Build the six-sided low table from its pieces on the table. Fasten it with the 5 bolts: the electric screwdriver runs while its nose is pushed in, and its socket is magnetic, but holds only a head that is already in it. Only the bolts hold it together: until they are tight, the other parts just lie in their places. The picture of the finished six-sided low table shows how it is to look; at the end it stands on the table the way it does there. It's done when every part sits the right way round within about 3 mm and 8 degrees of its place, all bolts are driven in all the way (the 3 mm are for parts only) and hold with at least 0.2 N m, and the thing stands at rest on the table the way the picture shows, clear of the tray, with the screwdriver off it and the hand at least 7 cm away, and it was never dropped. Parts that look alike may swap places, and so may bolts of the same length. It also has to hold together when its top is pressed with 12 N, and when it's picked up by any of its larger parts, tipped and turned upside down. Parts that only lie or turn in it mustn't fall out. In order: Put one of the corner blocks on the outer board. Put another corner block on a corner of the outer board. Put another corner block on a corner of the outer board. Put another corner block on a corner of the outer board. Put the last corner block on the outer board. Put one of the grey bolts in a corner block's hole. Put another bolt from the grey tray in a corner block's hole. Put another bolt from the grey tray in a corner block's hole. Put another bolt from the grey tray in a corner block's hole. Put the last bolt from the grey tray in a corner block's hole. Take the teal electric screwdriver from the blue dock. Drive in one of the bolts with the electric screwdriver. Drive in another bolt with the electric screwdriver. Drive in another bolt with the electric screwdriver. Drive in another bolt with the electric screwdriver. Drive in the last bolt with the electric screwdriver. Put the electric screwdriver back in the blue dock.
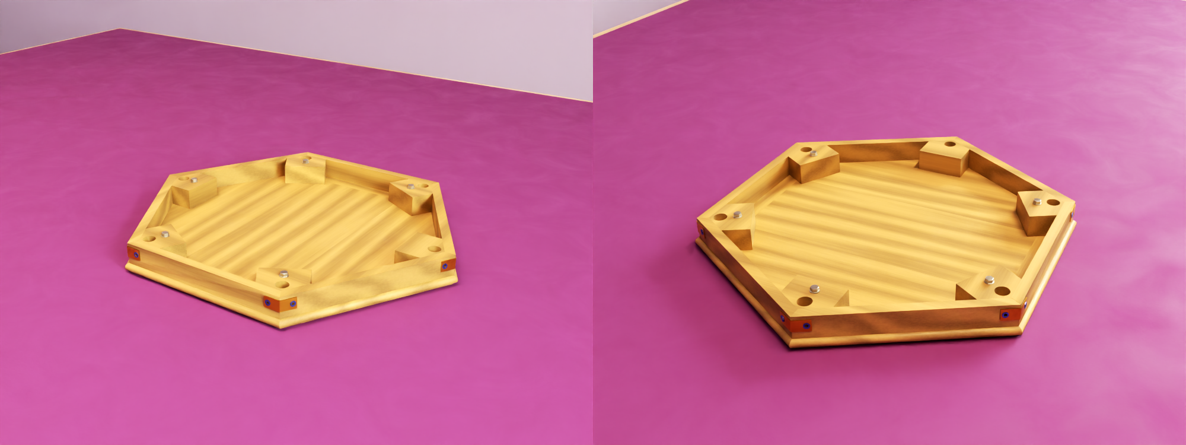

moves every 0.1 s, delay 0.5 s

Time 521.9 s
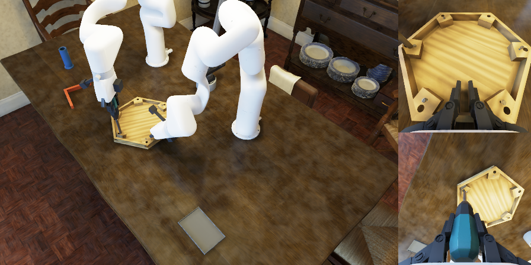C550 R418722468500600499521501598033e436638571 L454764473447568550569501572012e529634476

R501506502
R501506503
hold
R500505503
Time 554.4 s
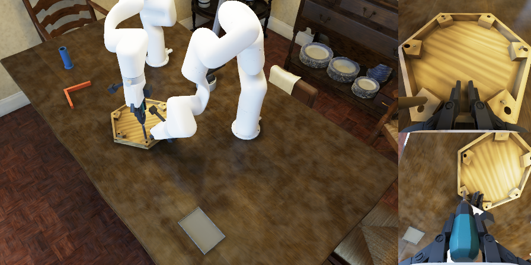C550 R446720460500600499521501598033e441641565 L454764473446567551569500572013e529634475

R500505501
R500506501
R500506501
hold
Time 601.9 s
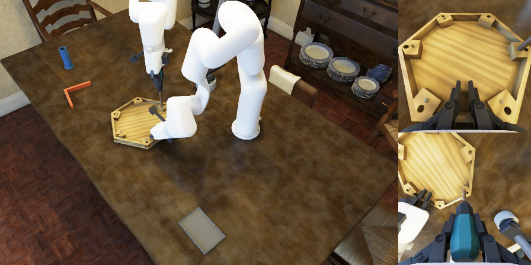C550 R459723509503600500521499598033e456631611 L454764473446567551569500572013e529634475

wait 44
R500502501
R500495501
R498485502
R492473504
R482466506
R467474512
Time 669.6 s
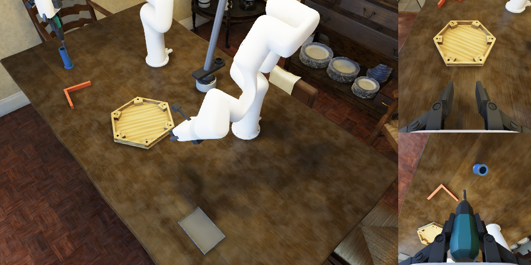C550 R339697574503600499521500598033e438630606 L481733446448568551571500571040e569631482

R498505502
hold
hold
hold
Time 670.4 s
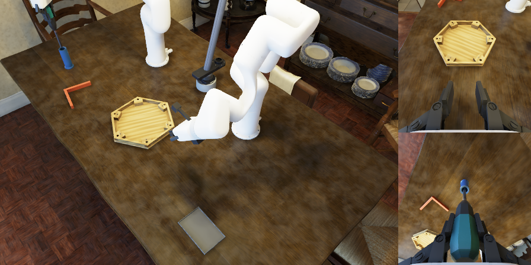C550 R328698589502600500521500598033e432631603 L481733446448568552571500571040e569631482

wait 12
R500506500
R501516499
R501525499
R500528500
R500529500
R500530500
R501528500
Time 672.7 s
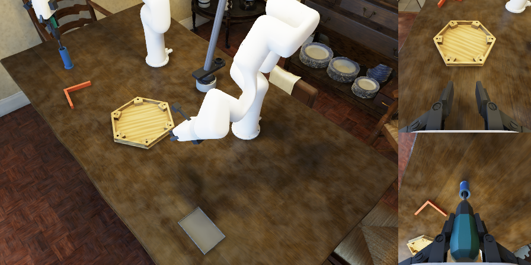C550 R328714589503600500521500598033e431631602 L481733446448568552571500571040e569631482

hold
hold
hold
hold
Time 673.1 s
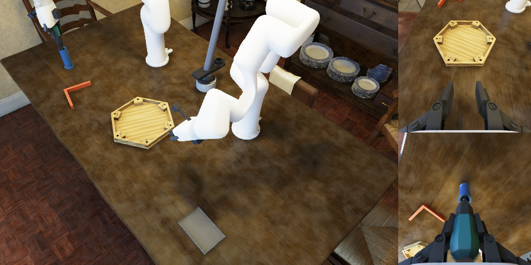C550 R328723589503600500521500598033e429632601 L481733446448568552571500571040e569631482

hold
R500500500
R500502500
R500504500
R500504500
R500504500
R500504500
R500504500
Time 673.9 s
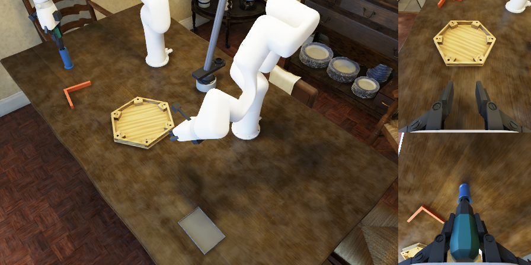C550 R328724589502600500521500598033e428632601 L481733446448568552571500571040e569631482

R500503499
R500499500
R500498499
hold
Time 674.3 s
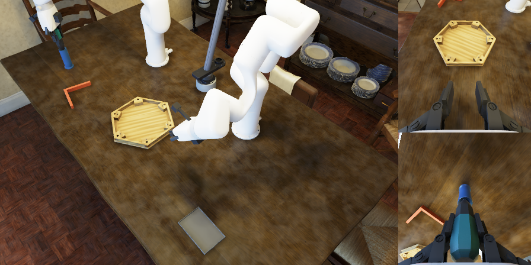C550 R328727589502600500521500598033e428632600 L481733446448568552571500571040e569631482

hold
hold
hold
hold
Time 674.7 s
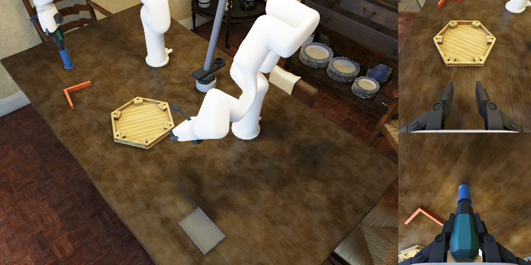C550 R328728589502600500521499598033e428632600 L481733446448568552571500571040e569631482

hold
R500500499499500500522
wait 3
R501500501500500500500
hold
hold
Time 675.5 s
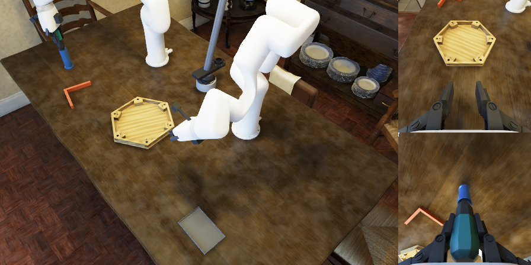C550 R328728589502600500521500598033e427632600 L481733446448568552571500571040e569631482

R500501500
R500497500
R500489500
R499479500
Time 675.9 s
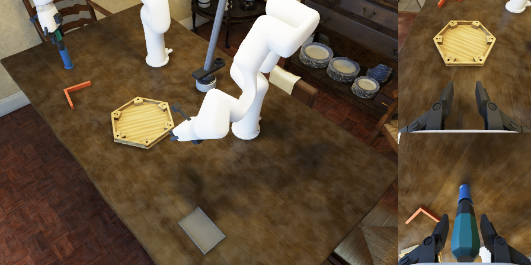C550 R328727589502600500521500598056e428632600 L481733446448568552571500571040e569631482

R500472500
R501469500
R500467499
R500471499
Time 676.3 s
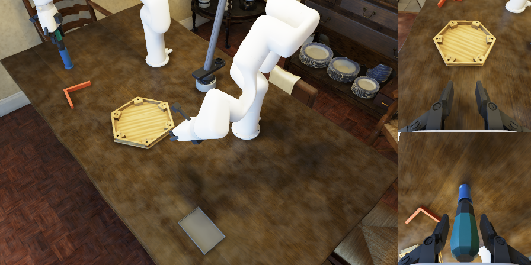C550 R328725589502600500521500598056e428632601 L481733446448568552571500571040e569631482

R500477500
R500486501
hold
R500499500
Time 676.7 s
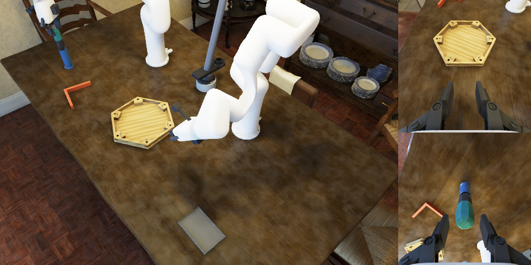C550 R328713589502600499521500598056e431631603 L481733446448568552571500571040e569631482

hold
hold
hold
hold
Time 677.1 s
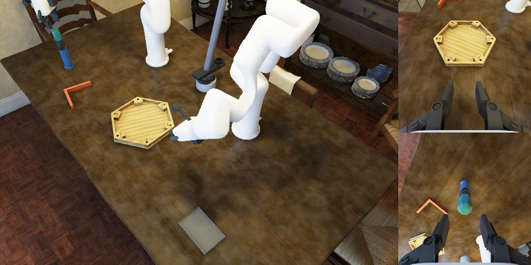C550 R328706589502600500521500598056e432631603 L481733446448568552571500571040e569631482

hold
hold
hold
hold
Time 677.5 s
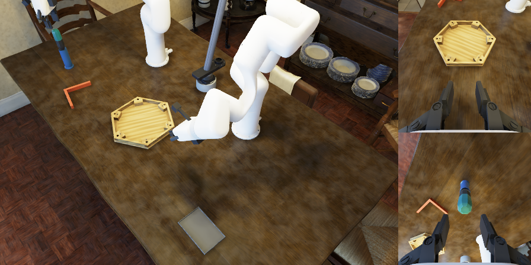C550 R328706589502600500521500598056e432631603 L481733446448568552571500571040e569631482

hold
hold
hold
hold
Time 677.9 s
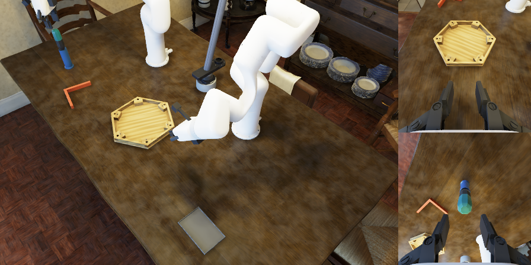C550 R328706589502600500521500598056e432631603 L481733446448568552571500571040e569631482

done
